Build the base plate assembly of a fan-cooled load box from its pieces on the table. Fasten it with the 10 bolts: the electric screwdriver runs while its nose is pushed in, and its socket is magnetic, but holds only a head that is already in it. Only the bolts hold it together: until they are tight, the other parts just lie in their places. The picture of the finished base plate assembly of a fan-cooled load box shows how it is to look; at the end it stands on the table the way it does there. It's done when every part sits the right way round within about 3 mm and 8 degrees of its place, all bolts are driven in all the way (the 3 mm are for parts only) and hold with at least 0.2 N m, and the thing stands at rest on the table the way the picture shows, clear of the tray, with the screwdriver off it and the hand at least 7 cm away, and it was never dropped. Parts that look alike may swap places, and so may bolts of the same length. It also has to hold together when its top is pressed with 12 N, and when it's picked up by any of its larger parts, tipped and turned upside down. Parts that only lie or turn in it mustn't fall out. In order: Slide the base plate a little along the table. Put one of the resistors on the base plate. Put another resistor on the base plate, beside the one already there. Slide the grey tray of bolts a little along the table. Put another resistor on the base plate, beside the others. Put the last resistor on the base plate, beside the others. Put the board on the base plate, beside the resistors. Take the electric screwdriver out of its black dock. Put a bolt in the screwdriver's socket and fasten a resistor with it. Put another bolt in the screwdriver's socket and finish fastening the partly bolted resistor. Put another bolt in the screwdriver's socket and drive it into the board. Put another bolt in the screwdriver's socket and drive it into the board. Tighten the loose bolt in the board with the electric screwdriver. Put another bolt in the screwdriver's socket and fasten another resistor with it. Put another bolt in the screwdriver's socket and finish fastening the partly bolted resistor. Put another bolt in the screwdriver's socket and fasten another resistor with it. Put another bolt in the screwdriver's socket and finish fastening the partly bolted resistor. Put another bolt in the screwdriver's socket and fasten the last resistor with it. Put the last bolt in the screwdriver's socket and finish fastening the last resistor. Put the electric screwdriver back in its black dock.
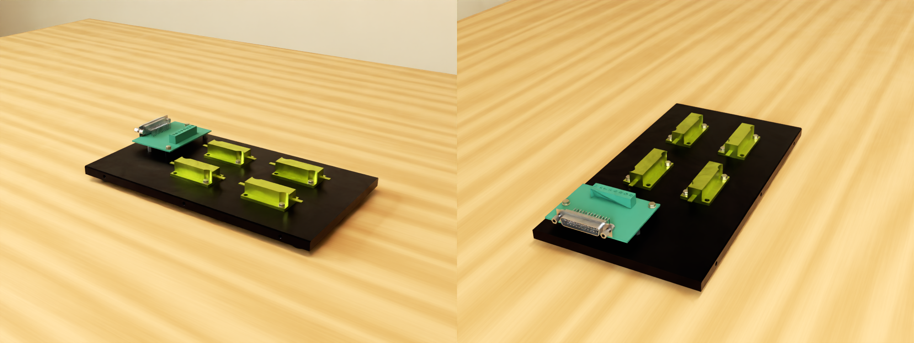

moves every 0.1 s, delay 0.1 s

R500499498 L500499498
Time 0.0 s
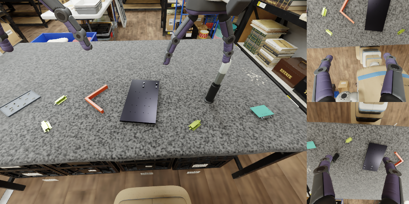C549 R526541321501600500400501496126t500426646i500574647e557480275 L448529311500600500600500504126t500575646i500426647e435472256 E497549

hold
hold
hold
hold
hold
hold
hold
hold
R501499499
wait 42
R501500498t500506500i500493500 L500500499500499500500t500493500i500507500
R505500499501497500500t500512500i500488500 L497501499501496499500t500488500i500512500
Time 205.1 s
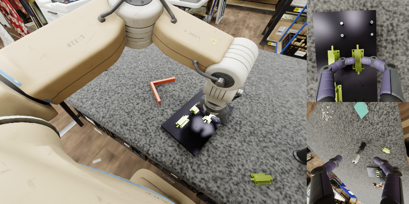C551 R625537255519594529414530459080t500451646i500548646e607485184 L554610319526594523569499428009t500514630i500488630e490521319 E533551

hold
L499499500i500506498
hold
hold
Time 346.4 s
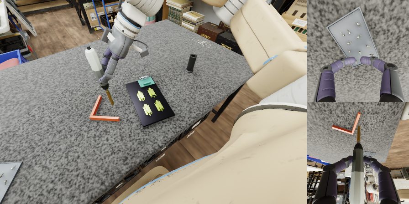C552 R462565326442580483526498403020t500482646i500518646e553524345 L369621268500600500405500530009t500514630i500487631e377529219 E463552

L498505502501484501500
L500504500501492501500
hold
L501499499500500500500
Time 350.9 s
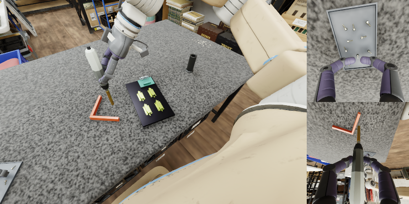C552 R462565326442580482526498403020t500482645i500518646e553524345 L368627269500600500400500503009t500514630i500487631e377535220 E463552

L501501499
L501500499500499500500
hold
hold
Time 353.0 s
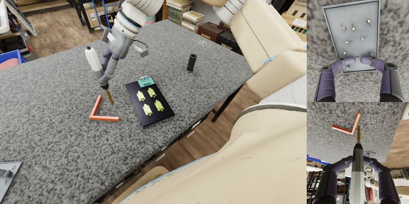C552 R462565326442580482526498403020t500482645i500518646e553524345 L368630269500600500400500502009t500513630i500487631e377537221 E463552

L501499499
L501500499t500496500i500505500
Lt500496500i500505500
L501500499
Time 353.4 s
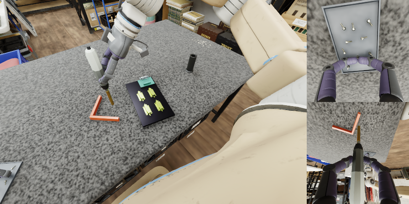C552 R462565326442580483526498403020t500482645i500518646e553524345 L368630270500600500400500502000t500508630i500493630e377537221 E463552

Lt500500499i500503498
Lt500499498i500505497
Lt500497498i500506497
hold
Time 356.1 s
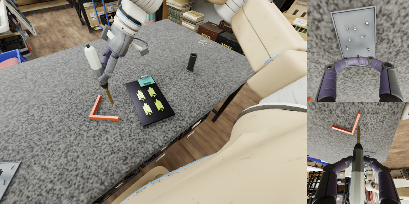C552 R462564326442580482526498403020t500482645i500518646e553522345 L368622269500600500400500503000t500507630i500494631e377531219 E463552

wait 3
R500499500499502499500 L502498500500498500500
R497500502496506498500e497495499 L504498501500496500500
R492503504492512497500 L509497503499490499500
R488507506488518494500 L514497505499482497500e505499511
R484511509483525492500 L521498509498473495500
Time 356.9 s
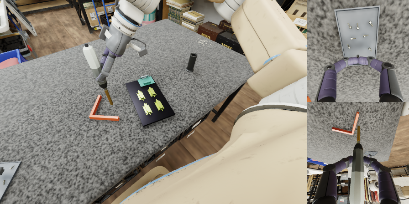C552 R460565327443580483517491402020t500482645i500518646e552521344 L370622270501600500400501495000t500507630i500494631e377531221 E463552

R482515512479531490500 L526499511498465494500e508501516
R484521512476535488500 L530500512497459494500
R485522511476537488500i500455469e478509496 L533499515497455493500e507503513
R489526509475539487500 L536501515496452492500
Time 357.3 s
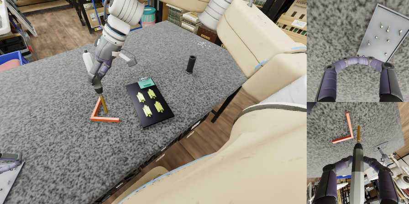C552 R452576332447583482473463411020t500482646i500518646e542527344 L380626276509600499414507449000t500507630i500494631e380536226 E463552

R492525508475539488500 L535500515496452493500
R496524503475538488500 L536500516497452493500
R500528498474539488500 L539502516497450492500e501516503
R503526493475539488500e497518501 L537502516497451492500
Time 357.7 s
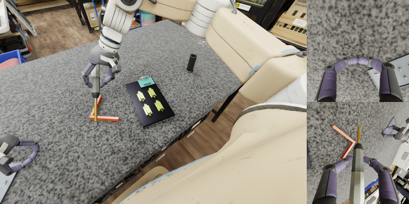C552 R448585335452585478425447459020t500482646i500518646e535531343 L395624283519598504469509405000t500507630i500494631e381538228 E463552

R506524488475538488500 L534502514497455492500
R507522483474538488500 L531503513498459493500
R509525478474538487500e505527501 L525507510498466495500
R506524476475537488500 L518508508498475496500
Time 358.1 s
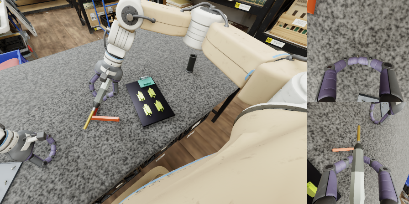C552 R449596331453584473412460525020t500482645i500518646e535541343 L409626290524596514535505406000t500507630i500494631e382544228 E463552

R503524474478533489500 L512508504499483497500
R498524474482527491500 L506506501500491498500
R494525475486520493500 L502505499501496499500
R492520480491512496500
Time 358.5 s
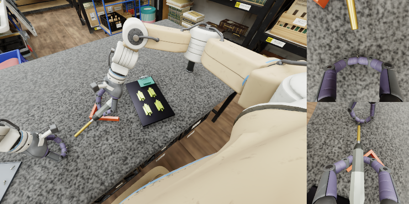C552 R450607321453582468432489573020t500482645i500518646e537552342 L414628292524595518559501419000t500507630i500494631e383549229 E463552

R491515485495506499500 L500500499
R493509490499503500500
R495505494500501500500 L501499499
R498501496
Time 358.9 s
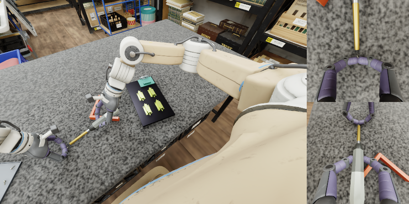C552 R446614314451581467442498581020t500482645i500518646e534558340 L414629292524595519560501420000t500507630i500494631e383550229 E463552

hold
R501498499 L501498499
hold
hold
hold
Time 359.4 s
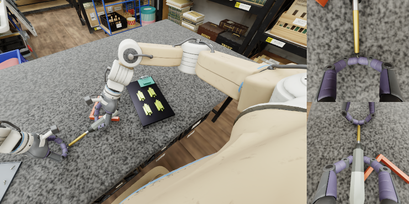C552 R445615314451581467442498581020t500482645i500518646e533559339 L415629292524595519560501420000t500507630i500494631e383550229 E463552

hold
hold
hold
L501499499
hold
hold
L500499499
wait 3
Le503510503
L501499499e503510503
hold
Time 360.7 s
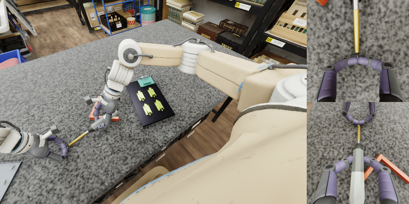C552 R445615314451581467442498581020t500482645i500518646e533559340 L414629292524595519560501420000t500507630i500494631e383550228 E463552

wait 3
L501499499
hold
hold
L501499499
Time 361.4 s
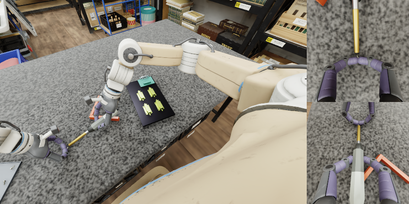C552 R445615314451581467442498581020t500482645i500518646e533559340 L415629292524595519560501420000t500507630i500494630e383552228 E463552

hold
hold
hold
hold
hold
hold
hold
hold
hold
hold
hold
hold
hold
Li500514490
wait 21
R501499498
R501503496
R500505495
R499503496
R499500496
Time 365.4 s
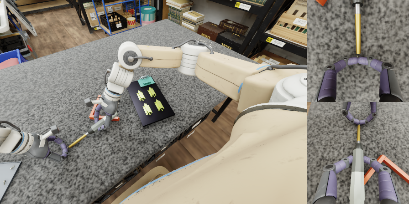C552 R445617312452581467442498581020t500482645i500518646e533560339 L415629292524595519560501420000t500507630i500494630e383552228 E463552

R499499496
R498498497
R498498497
R497498496
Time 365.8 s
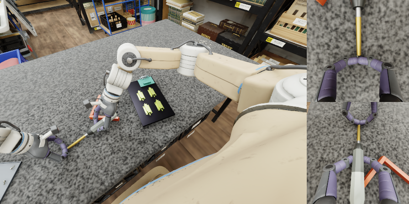C552 R444617312452581467442498581020t500482645i500518646e532560339 L414630292524595519560501420000t500507630i500494630e383552228 E463552

R497499496
R496499496
R496498495
R496498495
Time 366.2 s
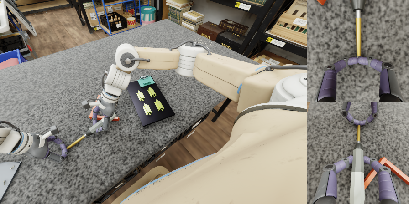C552 R443618311452581467442498581020t500482645i500518646e531560338 L414630292524595519560501420000t500507630i500494630e383552228 E463552

R496498495
R496499495
R496499495
L503499501500500500500
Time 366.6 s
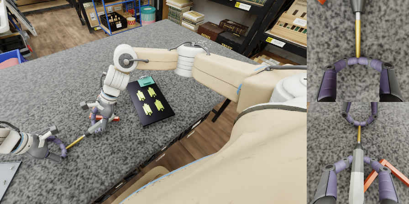C552 R442618310452581467442498581020t500482645i500518645e530560338 L414630292524595519560501420000t500507629i500494630e383552228 E463552

hold
R498498497 Lt500494497i500513492
Lt500495498i500511493
R499498497 L504498501t500496498i500509494
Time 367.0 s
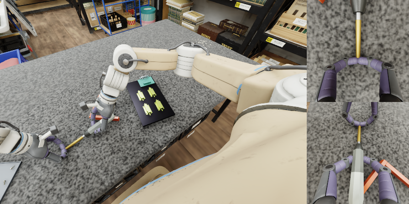C552 R442617310452581467442498581020t500482646i500518645e529560338 L414630292524595519560501420000t500507629i500494630e383552228 E463552

R501498499 Lt500497499i500508495
R503498500
R504499501 Li500507496
R504499501 Lt500498500
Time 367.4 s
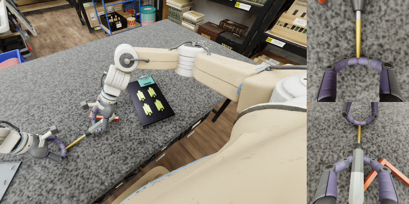C552 R443617310452581467442498581020t500482646i500518645e530560338 L414629292524595519560501420000t500507629i500494630e383552228 E463552

hold
Li500507495
Lt500497499i500508495
Lt500496498i500509494
Li500509493
Li500510493
Lt500495497i500511492
hold
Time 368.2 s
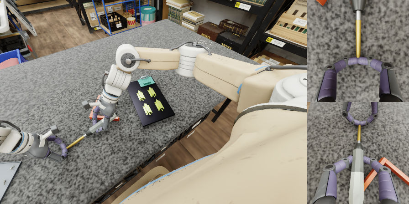C552 R443618311451581467442498581020t500482646i500518645e531561338 L414629292524595519560501420000t500507629i500495630e383552228 E463552

Lt500494497i500512491
Li500513491
Lt500493496i500514490
hold
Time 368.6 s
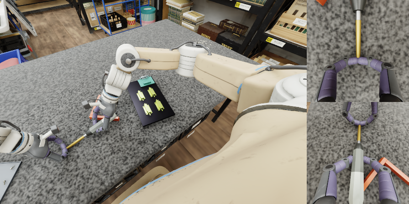C552 R443618311451581467442498581020t500482646i500518645e531561338 L414629292524595519560501420000t500507629i500495630e383552228 E463552

hold
hold
hold
hold
hold
hold
Ri500455470 Li500514489
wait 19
L501500499t500494497
L501499499
hold
hold
hold
hold
hold
hold
hold
hold
hold
hold
Lt500493496i500516487
Lt500487491i500523479
Lt500486490i500524478
Lt500494496i500512492
R501497499 L500498499t500501500i500499500
R502497500 L499495498t500503500i500497500
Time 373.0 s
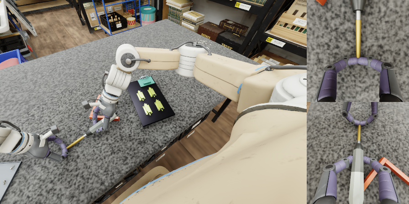C552 R443618311451581467442498581020t500482646i500518645e531561338 L414629292524595519560501420000t500507629i500495630e383552228 E463552

R503496501 L498491497t500501500i500499500
R506492503 L494487495500501501500t500502500i500498500
R508487505 L488486491499501502500t500504500i500494500e495483497
R511481509501499500500 L482486486498502502500e492476494
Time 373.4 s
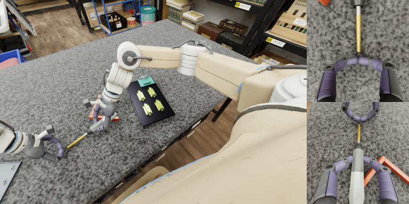C552 R445616312451581467442498581020t500482646i500518646e532560339 L412626291523595519559501420000t500509629i500493630e382550227 E463552

R514475513502498501500 L475487482498503503500
R516471520505493502500 L467491476497504505500t500501501e491481486
R516467528508488504500e511470509 L461494471496505506500t500501501e492479484
R516470535512481505500e511464509 L458497469496505506500
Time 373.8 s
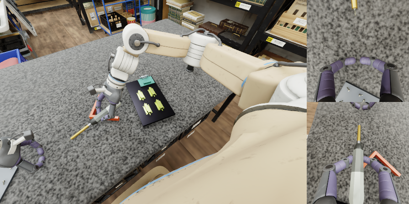C552 R450605319452581468436492576020t500482646i500518646e537554342 L400622282518597514555502417009t500513630i500487630e378541222 E463552

R517474541517475507500 L458498469496505507500e494484485
R517477544521471509500 L457499470495506507500
R517476546524467511500 L456496471496506507500
R519482542525464511500 L460500471496505507500e497494489
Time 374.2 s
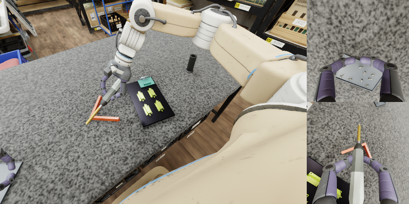C552 R457597337454584472415468543020t500482646i500518646e543540345 L381623270510599507548502412009t500513630i500487630e374535214 E463552

R518479539527462512500e507478500 L463498474496504507500
R519479534527461512500 L471500479497504505500
R523482530527461511500 L477503483497503504500
R526479526528461512500 L485502490498502503500
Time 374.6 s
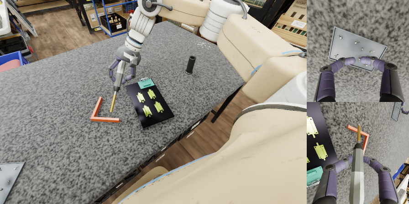C552 R465592353453586478417449477020t500482646i500518645e547534346 L365626260503600502542501409009t500513630i500487630e373536209 E463552

R528479521527462512500 L494502494
R532481517527462512500 L499501497
R536483514527462512500
R539486511526462512500 L501498499
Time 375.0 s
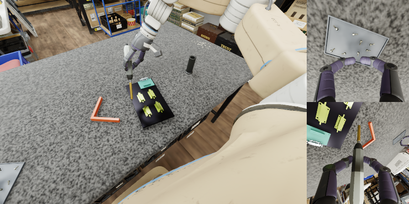C552 R478584363448584485456459420020t500482646i500518646e559528346 L362628258501600501541501409009t500513630i500487630e372536208 E463552

R540489508525463511500t500533481
R537495506522468509500
R533501505519474508500
R525506503513481506500
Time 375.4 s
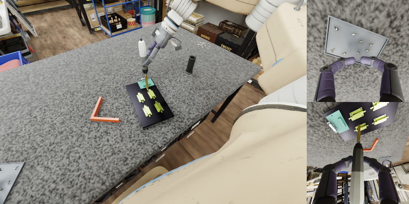C552 R494582367442581486506488401020t500482646i500518646e575528343 L362627258501600501541501409009t500513630i500487630e372536208 E463552

R518509501509487504500
R509508500505493502500
R503505499
R501502499
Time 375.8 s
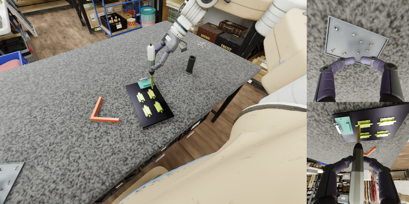C552 R500586368440579486523500403020t500482645i500518646e582530341 L362627258501600501541501409009t500513630i500487630e372536208 E463552

hold
hold
hold
hold
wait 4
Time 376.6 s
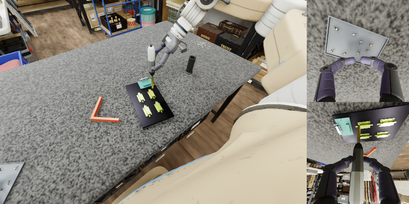C552 R500586368440579486523500403020t500482645i500518646e583530341 L362627258501600501541501409009t500513630i500487630e372536208 E463552

hold
hold
hold
hold
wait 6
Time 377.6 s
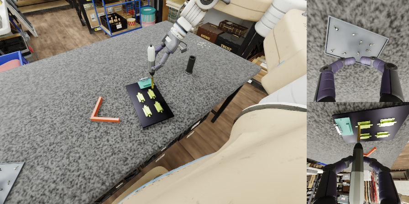C552 R500586368440579486523500403020t500482645i500518646e583530341 L362627258501600501541501409009t500513630i500487630e372536208 E463552

hold
hold
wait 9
Ri500455471
hold
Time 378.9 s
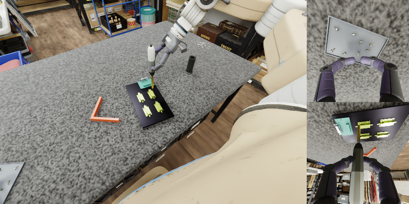C552 R500586368440579486523500403020t500482645i500518646e583530341 L362627258501600501541501409009t500513630i500487630e372536208 E463552

Rt500534481
Rt500533481i500455470
hold
hold
hold
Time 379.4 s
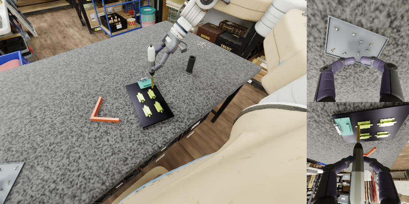C552 R500586368440579486523500403020t500482645i500519646e583530341 L362627258501600501541501409009t500513630i500487630e372536208 E463552

hold
hold
hold
hold
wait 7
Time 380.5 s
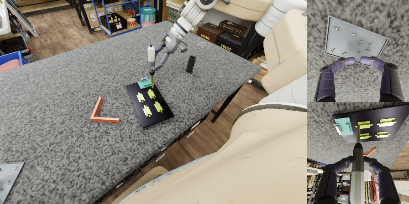C552 R500586368440579486523500403020t500482645i500519646e583530341 L362627258501600501541501409009t500513630i500487630e372536208 E463552

hold
hold
hold
hold
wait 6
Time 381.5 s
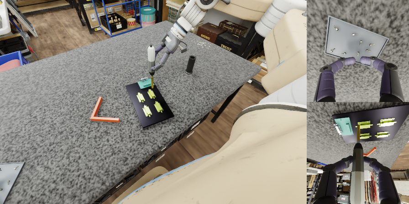C552 R500586368440579486523500403020t500482645i500519646e583530341 L362627258501600501541501409009t500513630i500487630e372536208 E463552

hold
hold
hold
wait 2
R500498498
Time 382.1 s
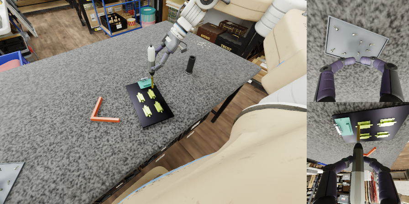C552 R500586368440579486523500403020t500482645i500519646e583530341 L362627258501600501541501409009t500513630i500487630e372536208 E463552

R500499498500500501500
R501501498
R501503498501500502500
R501503498
R501502498
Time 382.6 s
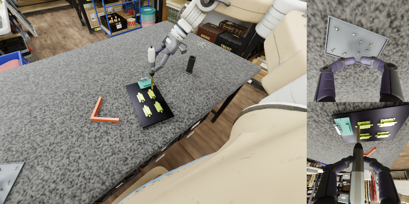C552 R500588368439578486523501403020t500482645i500519646e584531340 L362627258501600501541501409009t500513630i500487630e372536208 E463552

hold
hold
hold
hold
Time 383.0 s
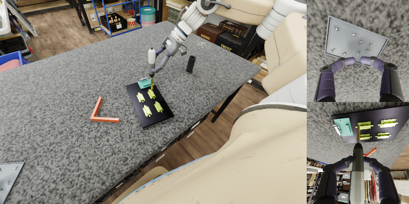C552 R500589368439578487523501403020t500482645i500519646e584532340 L362627258501600501541501409009t500513630i500487630e372536208 E463552

hold
hold
hold
hold
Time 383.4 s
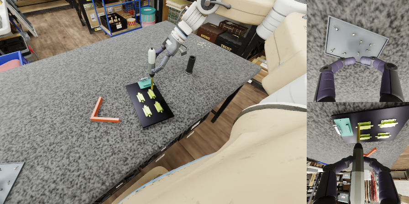C552 R500589368439578487523501403020t500482645i500519646e584532340 L362627258501600501541501409009t500513630i500487630e372536208 E463552

Rt500533482
hold
hold
hold
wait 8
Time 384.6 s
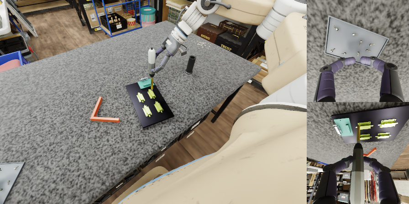C552 R500589368439578487523501403020t500482645i500519646e584532340 L362627258501600501541501409009t500513630i500487630e372536208 E463552

hold
hold
hold
hold
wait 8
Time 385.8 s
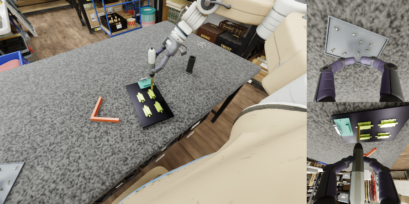C552 R500589368439578487523501403020t500482645i500519646e584532340 L362627258501600501541501409009t500513630i500487630e372536208 E463552

R500498498
hold
R500498497
hold
hold
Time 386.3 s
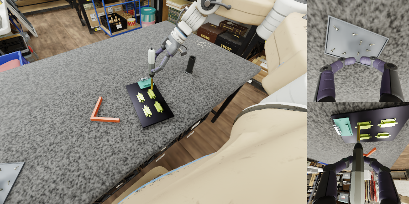C552 R500589367439578487523501403020t500482645i500519646e584532340 L362627258501600501541501409009t500513630i500487630e372536208 E463552

R500499498
hold
R500500498
R500501499
R501501499
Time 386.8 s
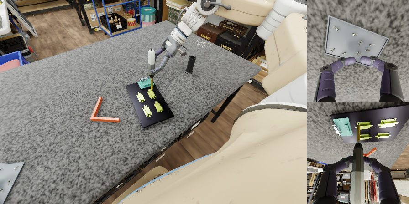C552 R500589367439578487523501403020t500482645i500519646e585532340 L362627258501600501541501409009t500513630i500487630e372536208 E463552

R501500498
R500500498
R499501499
R500501499i500455469
